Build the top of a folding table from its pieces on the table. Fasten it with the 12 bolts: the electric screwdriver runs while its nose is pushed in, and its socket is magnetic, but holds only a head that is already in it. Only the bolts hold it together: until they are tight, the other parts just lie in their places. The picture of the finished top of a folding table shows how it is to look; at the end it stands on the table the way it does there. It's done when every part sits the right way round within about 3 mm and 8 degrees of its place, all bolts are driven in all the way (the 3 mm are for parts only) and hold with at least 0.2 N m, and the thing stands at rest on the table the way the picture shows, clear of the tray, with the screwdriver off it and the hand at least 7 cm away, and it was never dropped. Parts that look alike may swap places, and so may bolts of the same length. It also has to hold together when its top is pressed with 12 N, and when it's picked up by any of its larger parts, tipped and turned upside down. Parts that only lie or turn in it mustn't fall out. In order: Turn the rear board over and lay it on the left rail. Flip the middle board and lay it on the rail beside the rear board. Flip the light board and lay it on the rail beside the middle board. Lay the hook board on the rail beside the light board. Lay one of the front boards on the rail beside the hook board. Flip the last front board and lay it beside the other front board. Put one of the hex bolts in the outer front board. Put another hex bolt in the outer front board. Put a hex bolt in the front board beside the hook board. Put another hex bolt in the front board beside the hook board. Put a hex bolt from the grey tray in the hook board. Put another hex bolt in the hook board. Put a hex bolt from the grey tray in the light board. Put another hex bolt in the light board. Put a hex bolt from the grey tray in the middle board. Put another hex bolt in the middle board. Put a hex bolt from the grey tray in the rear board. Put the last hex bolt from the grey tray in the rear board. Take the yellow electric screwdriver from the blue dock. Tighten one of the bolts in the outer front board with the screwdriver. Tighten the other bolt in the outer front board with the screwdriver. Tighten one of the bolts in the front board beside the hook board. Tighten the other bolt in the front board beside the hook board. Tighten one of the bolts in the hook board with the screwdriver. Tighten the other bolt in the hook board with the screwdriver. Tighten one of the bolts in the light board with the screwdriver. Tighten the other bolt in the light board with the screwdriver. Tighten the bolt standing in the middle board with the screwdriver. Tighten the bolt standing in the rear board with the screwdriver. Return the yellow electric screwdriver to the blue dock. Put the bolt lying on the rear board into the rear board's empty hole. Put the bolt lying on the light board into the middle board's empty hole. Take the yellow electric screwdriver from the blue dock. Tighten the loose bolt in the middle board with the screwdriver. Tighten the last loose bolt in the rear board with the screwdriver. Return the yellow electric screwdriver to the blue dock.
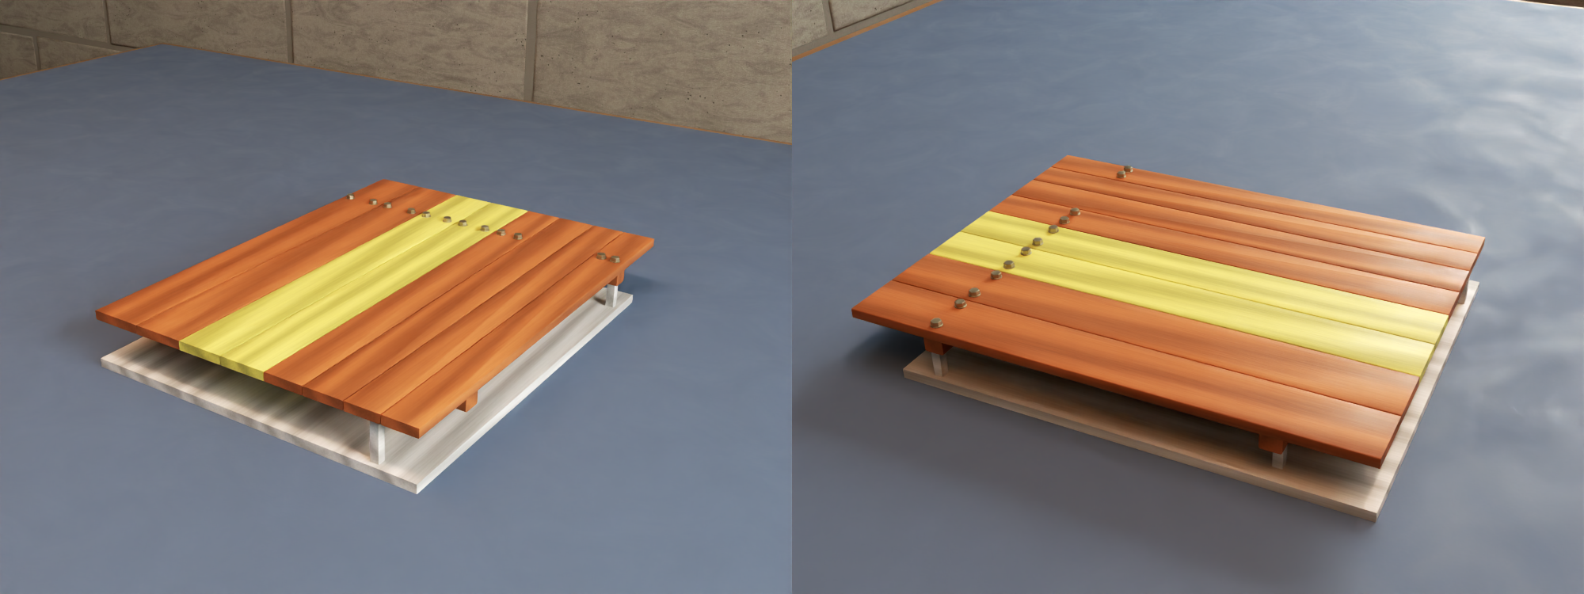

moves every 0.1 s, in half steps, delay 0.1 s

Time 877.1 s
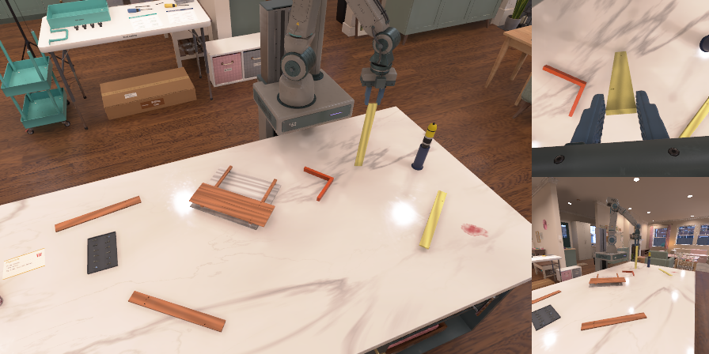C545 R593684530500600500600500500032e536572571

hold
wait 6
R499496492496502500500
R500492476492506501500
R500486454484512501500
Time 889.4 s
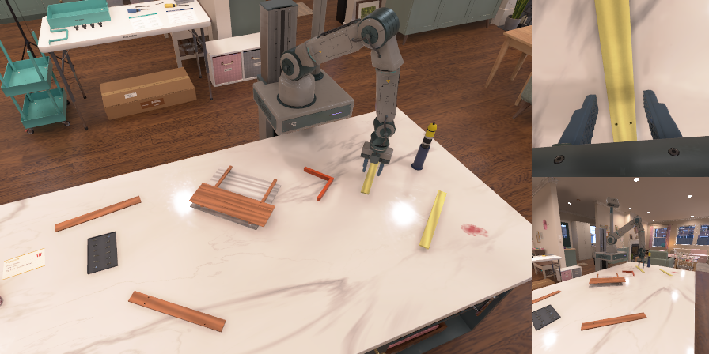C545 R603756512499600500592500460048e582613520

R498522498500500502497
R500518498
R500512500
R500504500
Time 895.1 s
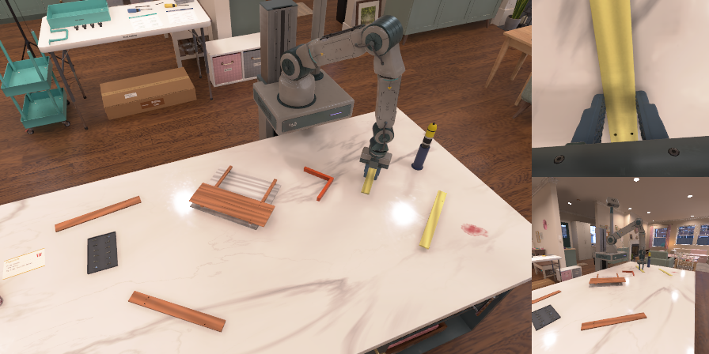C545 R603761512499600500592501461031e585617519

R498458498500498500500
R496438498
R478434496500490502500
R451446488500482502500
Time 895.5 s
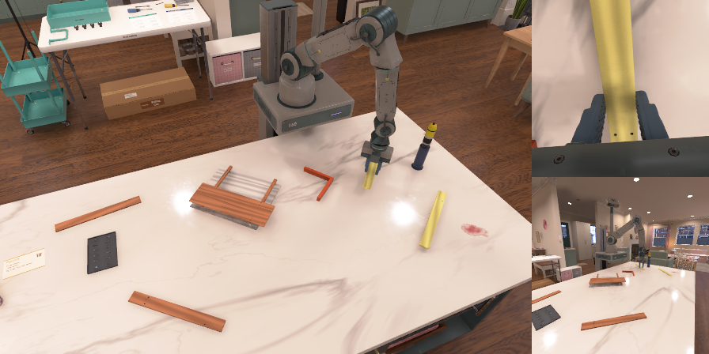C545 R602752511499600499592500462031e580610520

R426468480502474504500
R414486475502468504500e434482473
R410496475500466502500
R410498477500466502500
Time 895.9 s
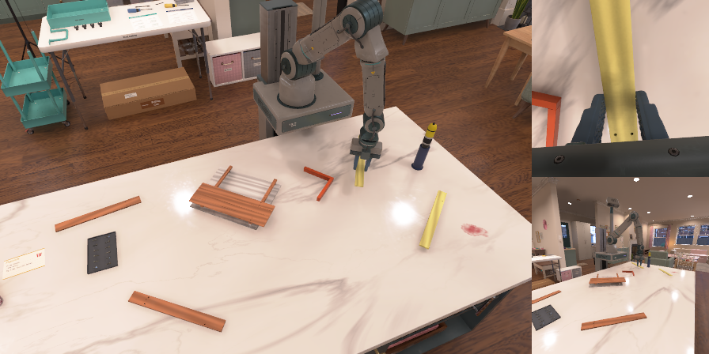C545 R586746507497600500598503481031e566603518

R410498479500466504500
R408498479500466504500
R408500479500466504500
R410500477500466504500
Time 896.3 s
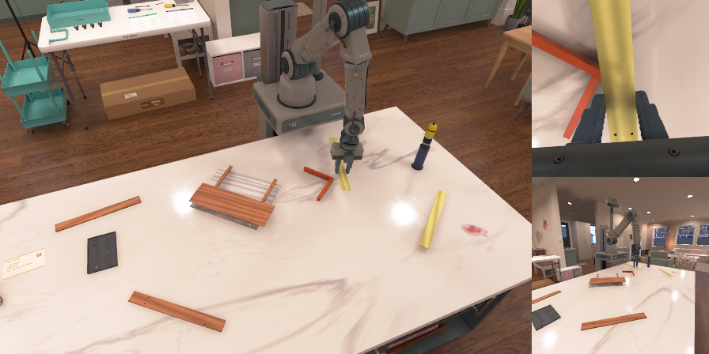C545 R567745502496600499600504506031e556601514

R410502477500468504500
R410500475498468504500
R410498475498466504500e453496490
R410494477498466504500
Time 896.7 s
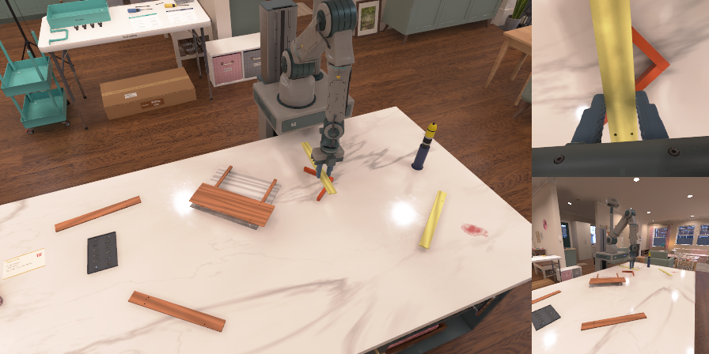C545 R549746497494600497595507530031e548600512

R410494475498466502500
R414496475498466502500
R416498474498466504500
R412498473498468504500
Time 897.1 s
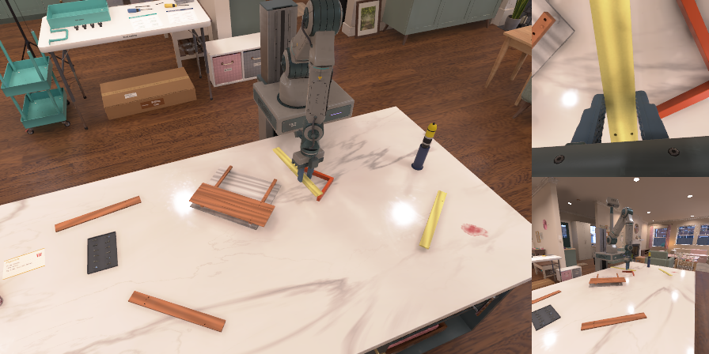C545 R530745492493600494584509553031e537600510

R410496475498468504500
R410496477498468502500e483506491
R412496477498468502500e499512488
R414496475498466502500
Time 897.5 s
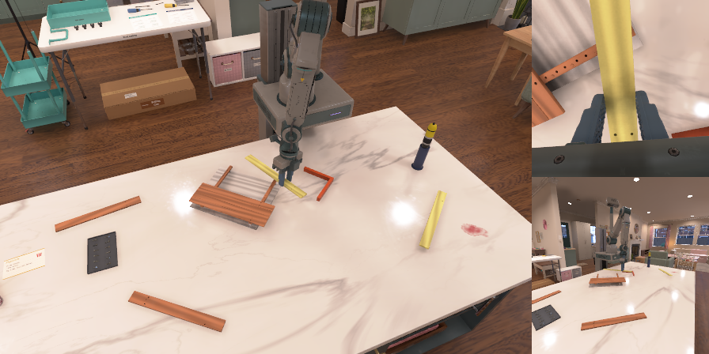C545 R511744487493599491569511571031e530600509

R408496473498466504500
R406496473496466502500
R416502476496468502500
R428514482498474502500
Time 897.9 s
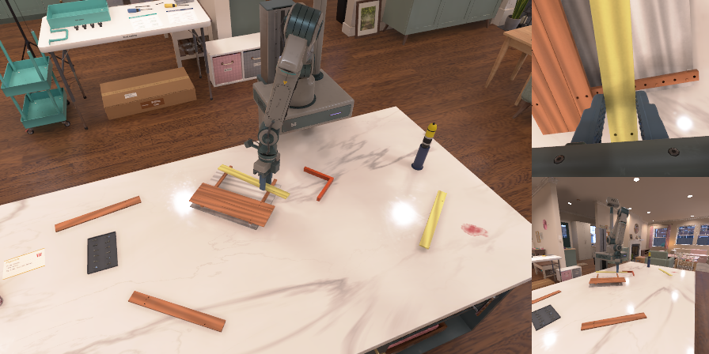C545 R493744482494599488549513586031e523603506

R449524486498482502500
R471530492498490500500
R490526497
hold
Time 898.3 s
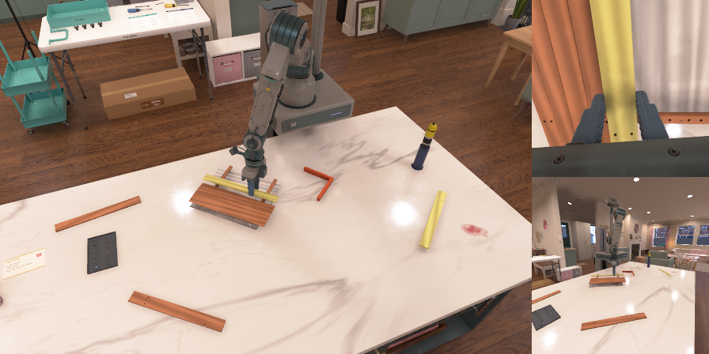C545 R483749480495599486539514591031e513608504

hold
hold
hold
R500500500
hold
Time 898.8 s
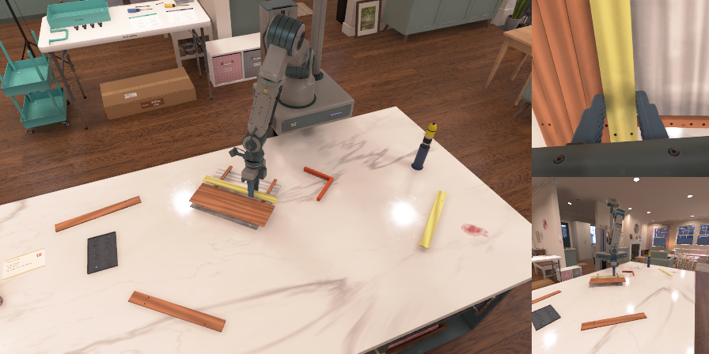C545 R483750479495599486539515591031e511609503

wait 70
R500502500
R500508502
R500512502
R498512502
hold
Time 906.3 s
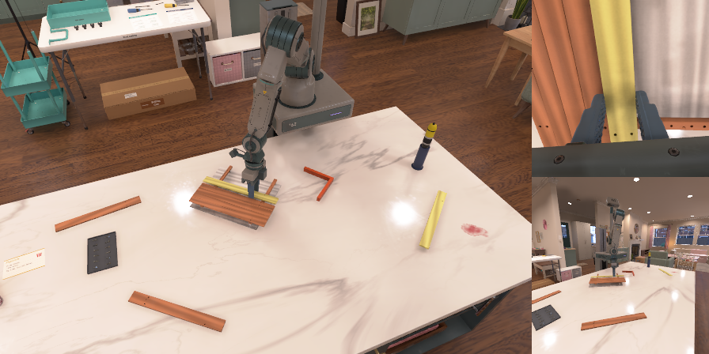C545 R484751480496599486539515591031e510610503

hold
hold
hold
R500500500
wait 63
R500502500
hold
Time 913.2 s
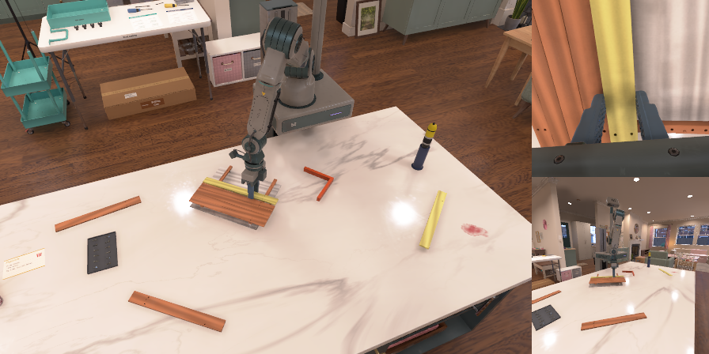C545 R483752480495599486539515591031e509611502

R502504500
hold
R502502500
R500502500500500500514
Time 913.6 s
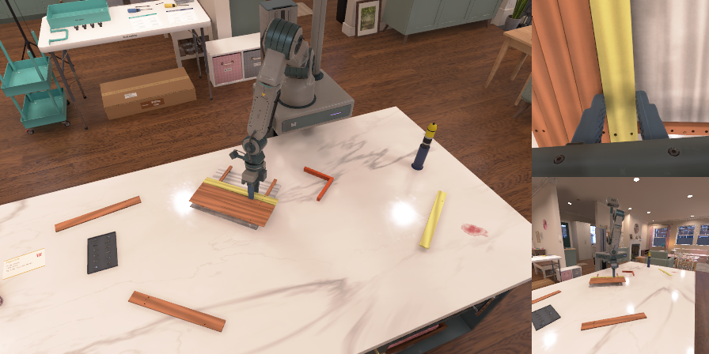C545 R483753480495599486539514591031e509611502

R500502500500500500510
R500500500
hold
hold
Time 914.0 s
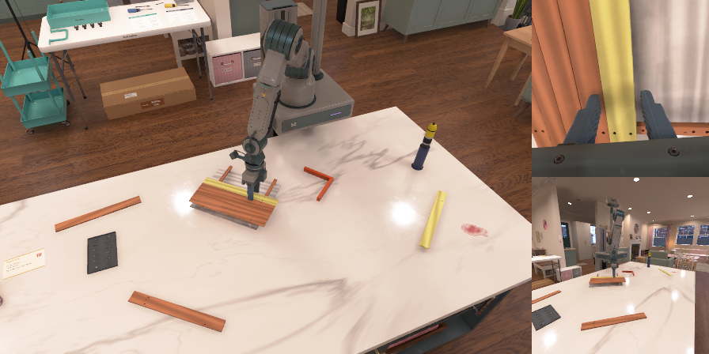C545 R483753480495599486539515591041e509611501

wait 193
R500492500
R500476502
R512460501500496500500
R536450499500492500500
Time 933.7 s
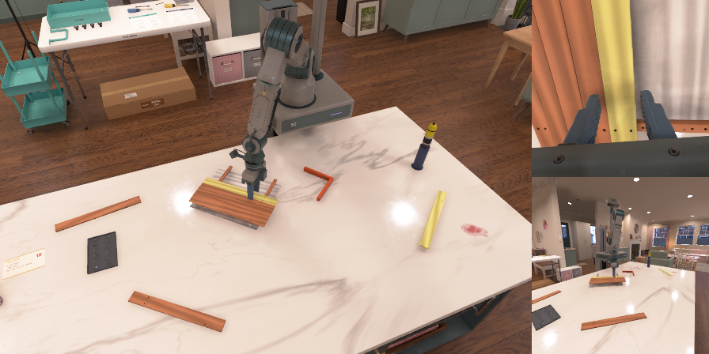C545 R483751480495599486539515591041e509609503

R564456495502486500500
R588474497504478500500
R602492496504474498503
R608500494502474498500
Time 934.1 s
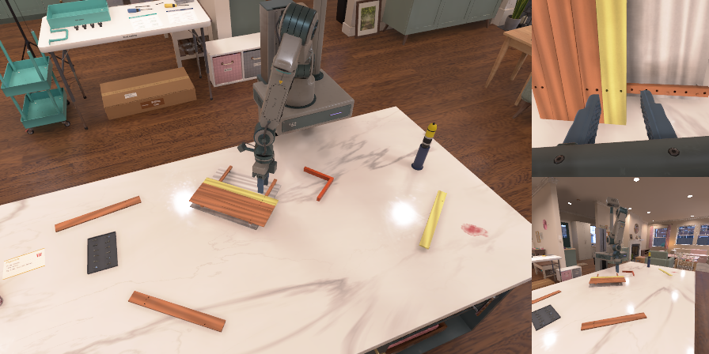C545 R495743479497599487530514595041e522602507

R610500489502474500500
R614498489502474500500
R612498491504474500500
R610498493504474500500
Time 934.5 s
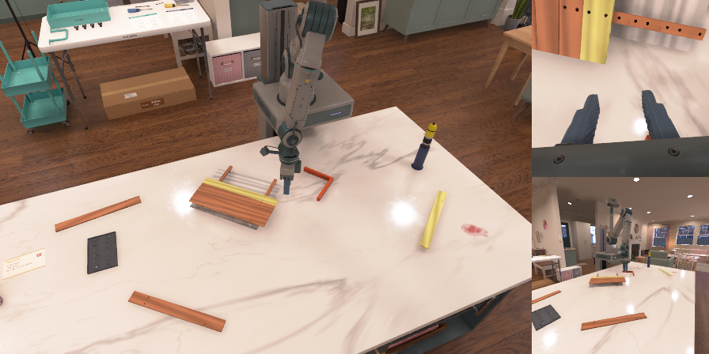C545 R518742478500599488511512599044e536601508

R608498496502474500500
R608496494502474500500
R606496494502474500504
R608500494502474500500
